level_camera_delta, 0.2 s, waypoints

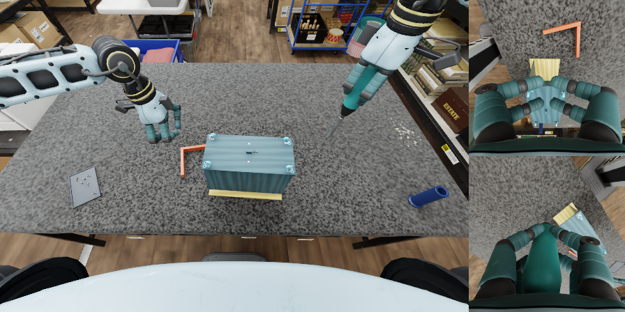R 268 276 332, 0 100 3, -70 2 -71, 6, tips 22 -11 128, 19 12 129, -19 4 126, -19 -8 127. L -172 416 332, 21 98 -1, 7 0 100, 8, tips 19 12 109, 19 -12 109, -19 -12 110, -19 12 110. Base. Head 0 58. Camera 1435, 0 85 53, 100 0 0

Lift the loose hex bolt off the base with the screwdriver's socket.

R516500500500500499494t496519490i500468479m500476483r500527482 L500500500t500500500i500501500m500500500r500500500 B500500500
